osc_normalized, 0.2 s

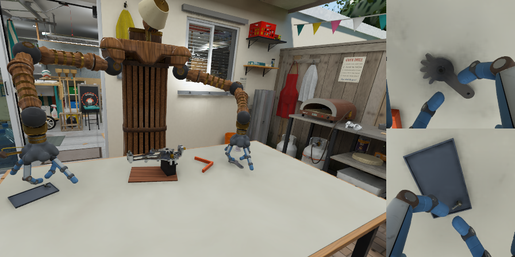R 638 -530 49, 0 0 -100, -88 47 0, 15, tips 0 -18 163, 146 0 157, 0 17 163, -146 0 157. L 614 483 27, 0 0 -100, 1 100 0, 40, tips 0 30 163, 145 0 159, 0 -30 162, -146 0 157. Base. Camera 1549 -221 540, -89 36 -27, 36 93 7

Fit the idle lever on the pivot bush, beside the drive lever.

[0.000, 0.000, 0.000, 0.000, 0.000, 0.000, 0.84, 0.000, 0.000, 0.000, 0.000, 0.000, 0.000, 0.000, 0.000, 0.000, 0.000, 0.000, 0.000, 0.013, 0.004, -0.071, 0.000, 0.000, 0.000, 0.59, 0.000, 0.000, 0.000, 0.000, 0.000, 0.000, 0.000, 0.000, 0.000, 0.000, 0.000, 0.000, 0.000, 0.000, 0.000]
